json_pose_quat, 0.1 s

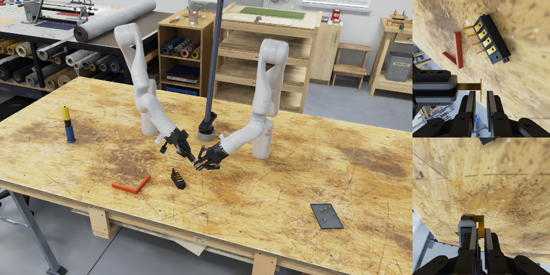R 437 62 164, 0 66 -75, -97 -19 -17, 7. L 451 110 139, 26 -72 -65, 0 67 -74, 13. Camera 1671 512 1078, -81 -25 -53, -31 95 3
{"right": {"position": [0.437, 0.062, 0.164], "rotation": [0.282, -0.739, 0.572, 0.216], "gripper": 0.007}, "left": {"position": [0.451, 0.110, 0.139], "rotation": [0.119, -0.054, 0.906, -0.403], "gripper": 0.013}}

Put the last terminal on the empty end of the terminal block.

{"right": {"rotation": [0.282, -0.739, 0.573, 0.215], "gripper": 0.000}, "left": {"gripper": 0.018}}
